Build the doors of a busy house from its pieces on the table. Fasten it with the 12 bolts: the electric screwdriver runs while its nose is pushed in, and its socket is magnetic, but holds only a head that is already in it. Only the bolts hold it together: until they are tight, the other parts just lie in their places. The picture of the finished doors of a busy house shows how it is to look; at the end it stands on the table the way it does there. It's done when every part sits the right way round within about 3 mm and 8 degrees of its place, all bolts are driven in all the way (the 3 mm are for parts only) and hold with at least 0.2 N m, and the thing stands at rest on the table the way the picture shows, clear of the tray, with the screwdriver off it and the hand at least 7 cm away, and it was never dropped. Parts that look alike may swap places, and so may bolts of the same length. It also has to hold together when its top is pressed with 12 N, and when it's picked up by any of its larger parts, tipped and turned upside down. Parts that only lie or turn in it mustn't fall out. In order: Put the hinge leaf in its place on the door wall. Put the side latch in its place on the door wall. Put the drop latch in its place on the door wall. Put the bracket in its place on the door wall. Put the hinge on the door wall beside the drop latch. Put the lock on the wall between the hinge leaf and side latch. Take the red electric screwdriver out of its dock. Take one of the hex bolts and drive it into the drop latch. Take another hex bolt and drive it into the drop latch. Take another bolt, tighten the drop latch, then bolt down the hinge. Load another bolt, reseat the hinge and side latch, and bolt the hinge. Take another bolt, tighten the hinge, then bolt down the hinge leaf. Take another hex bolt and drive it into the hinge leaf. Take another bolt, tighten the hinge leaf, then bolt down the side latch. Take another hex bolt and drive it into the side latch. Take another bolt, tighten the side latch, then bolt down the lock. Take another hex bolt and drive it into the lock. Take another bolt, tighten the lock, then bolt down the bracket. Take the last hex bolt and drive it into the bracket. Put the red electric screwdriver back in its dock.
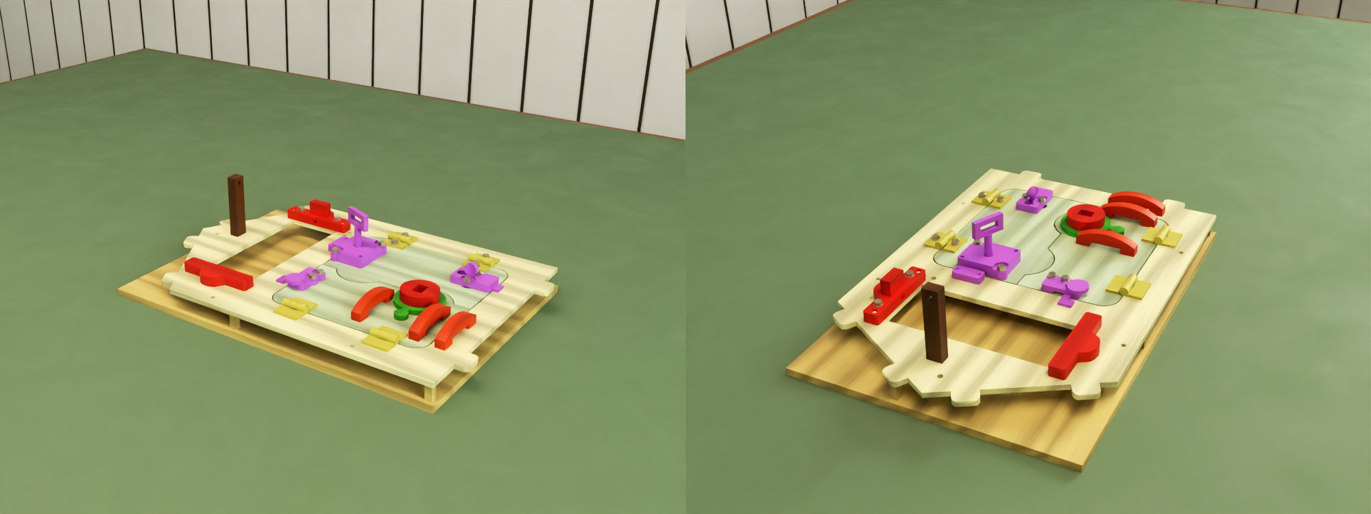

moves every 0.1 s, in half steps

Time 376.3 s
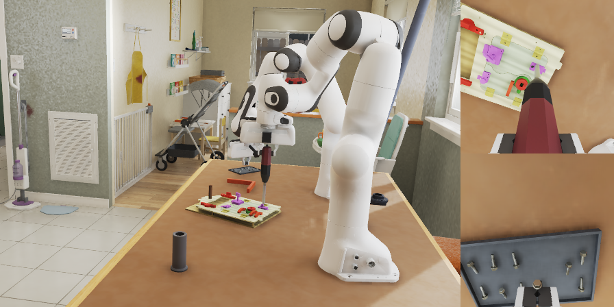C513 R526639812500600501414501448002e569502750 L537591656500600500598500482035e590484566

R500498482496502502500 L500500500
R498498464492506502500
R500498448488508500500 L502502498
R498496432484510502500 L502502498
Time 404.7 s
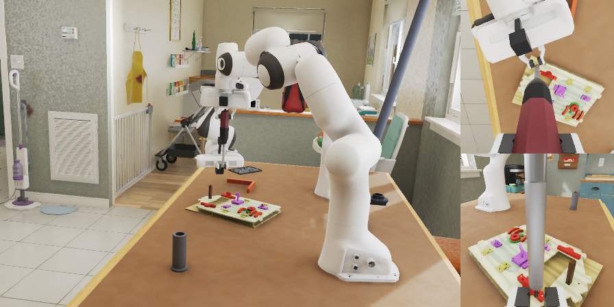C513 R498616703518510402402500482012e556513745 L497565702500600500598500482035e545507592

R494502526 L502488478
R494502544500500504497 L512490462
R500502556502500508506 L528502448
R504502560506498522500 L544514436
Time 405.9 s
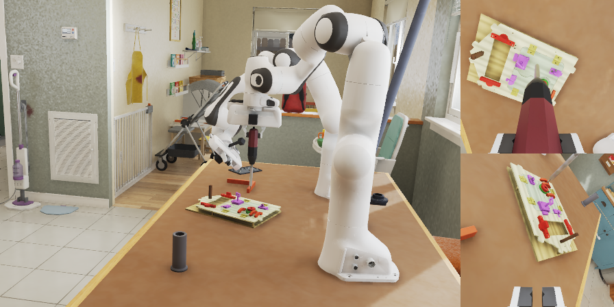C513 R503619735515543411441432457008e565505751 L526577664500600500598500482035e584484567

R514508558516472554500 L544522450
R516508560516470554500 L536522458
R516508560516468552500 L526518466
R514508560516466550500 L516518476
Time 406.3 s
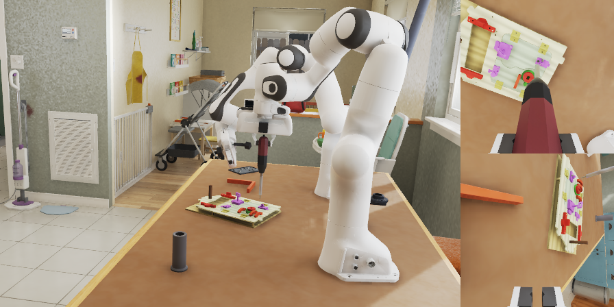C513 R506621748513559420484422440008e570502751 L534582654499600500598500482035e595484563

R516510560518464548500 L508520488
R514510560518462546500 L504518496
R514510558518460544500 L502514498
R516510560518458542500 L500506500
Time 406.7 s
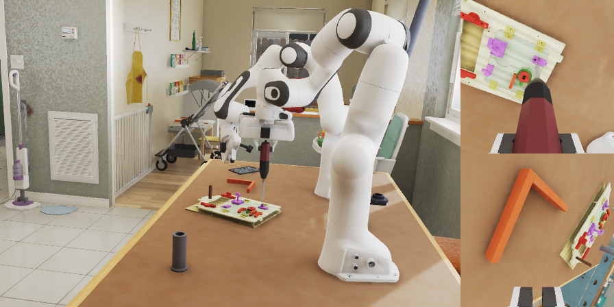C513 R509623761511572432530432433008e573499752 L535587653499600500598500482035e595484563

R514508560518456542500 L500502500
R514510560518456538500
R514512558518454536500
R514512558518452534500
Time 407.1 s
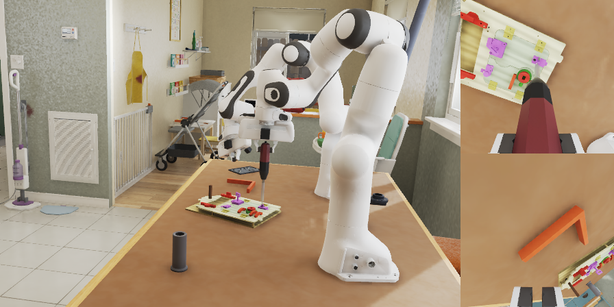C513 R512625774508583445569455443008e577498753 L535587653500600500598500482035e594483563

R514510558520450532500
R516510558520450530500
R514512558520448528500
R514512560520446526500
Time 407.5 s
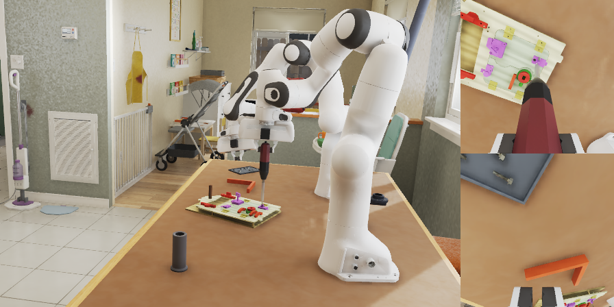C513 R515627787506592461594482471008e579497754 L535587653500600500598500482035e594483563

R514512560522446524500
R514512560522446520500
R514512560522446518500
R514512556522444516500
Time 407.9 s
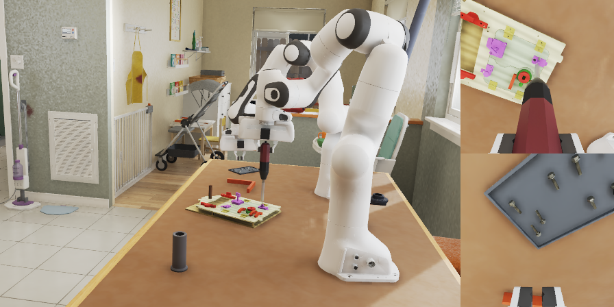C513 R518630800503597477599499512008e580497757 L535587653500600500598500482035e594483563

R512512550524444512500
R510512542522448510500
R510512534520454508500e494504502
R510512530516466504500
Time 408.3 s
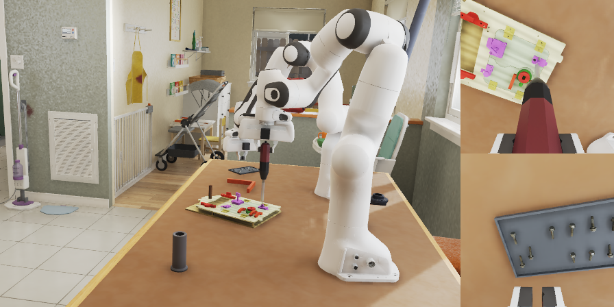C513 R521632810501600494587502550008e580498758 L535587653500600500598500482035e594483563

R506512528510480502500
R506516524504492500500
R504524514502498500500
R502524506
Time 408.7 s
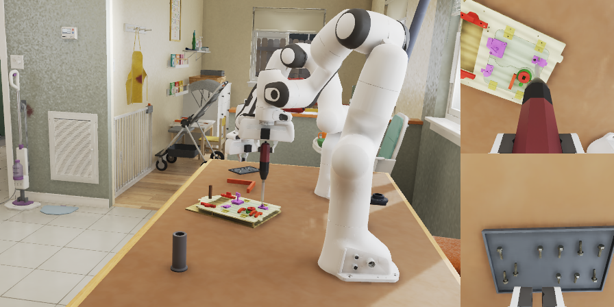C513 R522636814500600498581500559008e578500761 L535587653500600500598500482035e594483563

R502520502
R500512498
hold
R500500500
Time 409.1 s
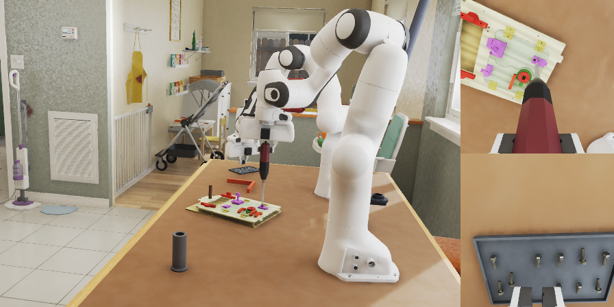C513 R522639815500600499581500558008e576502762 L535587653500600500598500482035e594483563

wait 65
R500506500 L500500500
R500518500 L500504498
R502528500 L498508498
R502526502 L498506498
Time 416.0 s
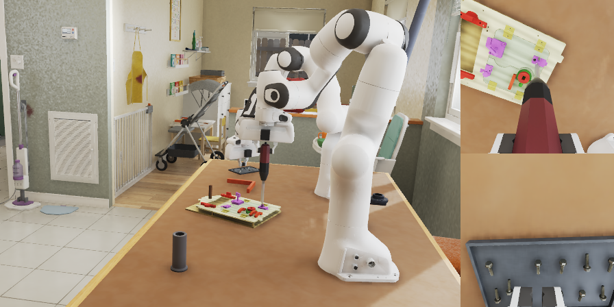C513 R522641814501600499581500558008e575504764 L535588652500600500598500482035e594483564

R500518502 L498504500
R498514500 L500502502
R498512500 L500502500
R500508500
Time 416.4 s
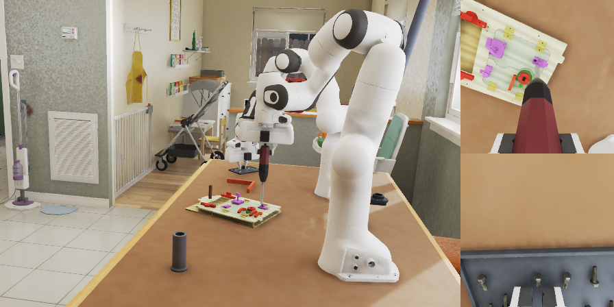C513 R522646815501600499581500558008e573506765 L535589653499600500598500482035e593483564

R500504500 L502500498
L502500498
L502500500
R500502502 L500500500
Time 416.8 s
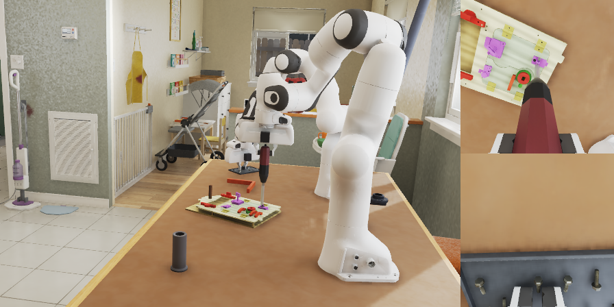C513 R522646815500600499581500558008e573506766 L535590652500600500598500482035e593483564

R500504500 L500502498
L500502498
L500500500
R502500500 L498498502
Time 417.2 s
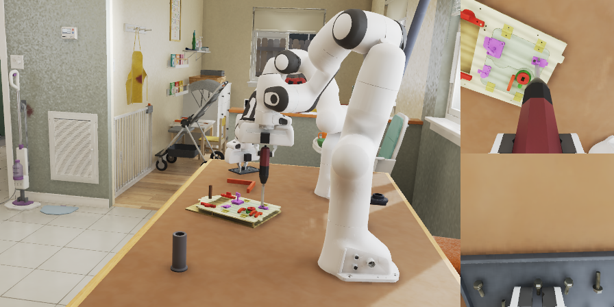C513 R522647815500600499581500558008e573507766 L535591652500600500598500482035e593483564

hold
L498498498
hold
R500502500 L500498500
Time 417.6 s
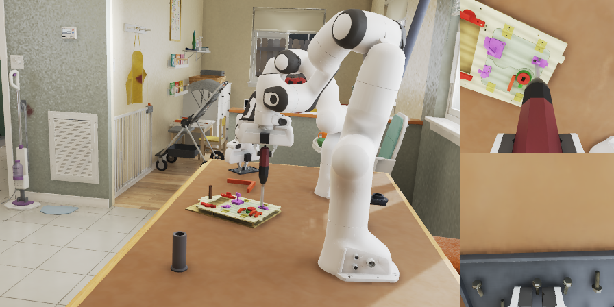C513 R522647815500600499581500558008e573507766 L535591652500600500598500482035e592483564

L502498502
L502498502
R500502500500500500492 L500496504
hold
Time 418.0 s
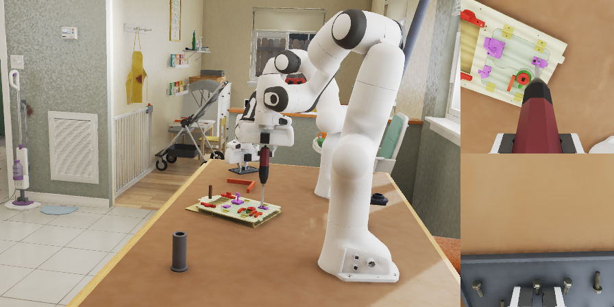C513 R522647815500600499581500558008e573507766 L535591652500600500598500482035e592483564

L498496502
hold
hold
hold
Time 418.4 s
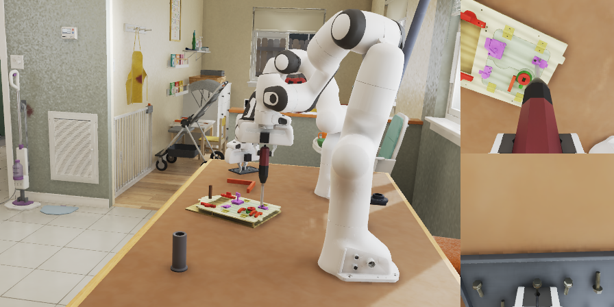C513 R522647815500600499581500558002e573507766 L535591653500600500598500482035e592483565

hold
hold
hold
hold
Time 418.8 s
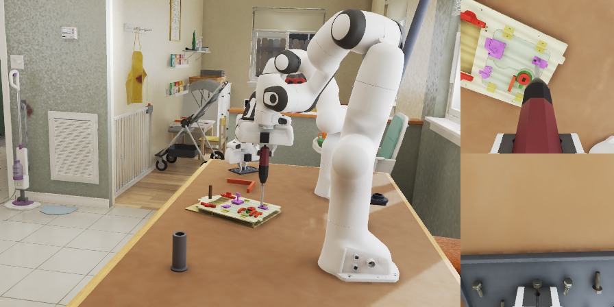C513 R522647815500600499581500558002e573507766 L535591653500600500598500482035e592483565

hold
hold
hold
hold
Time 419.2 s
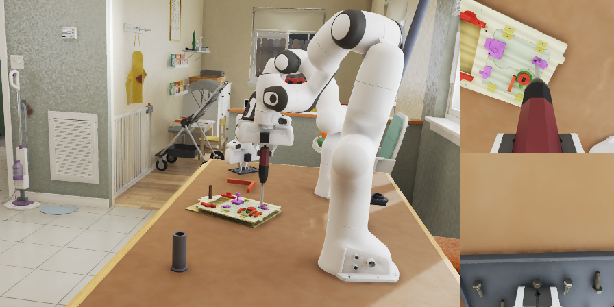C513 R522647815500600499581500558002e573507766 L535591653500600500598500482035e592483565

hold
hold
hold
hold
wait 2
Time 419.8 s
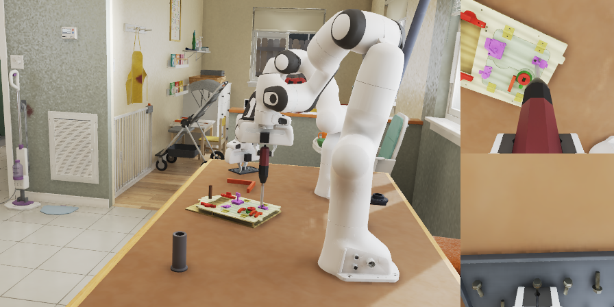C513 R522647815500600499581500558002e573507766 L535591653500600500598500482035e592483565

hold
hold
hold
hold
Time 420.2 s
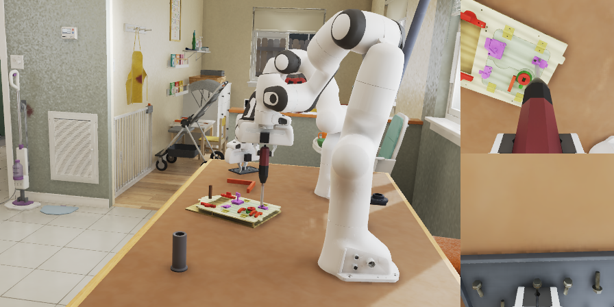C513 R522647815500600499581500558002e573507766 L535591653500600500598500482035e592483565

hold
hold
hold
hold
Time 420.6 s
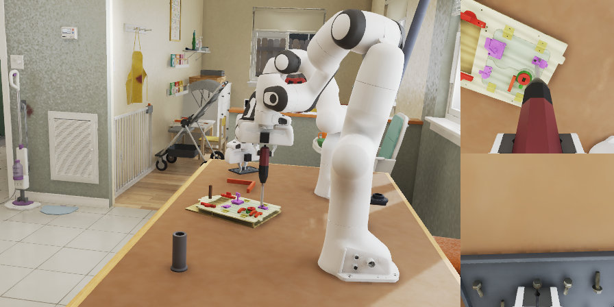C513 R522647815500600499581500558002e573507766 L535591653500600500598500482035e592483565

hold
hold
hold
hold
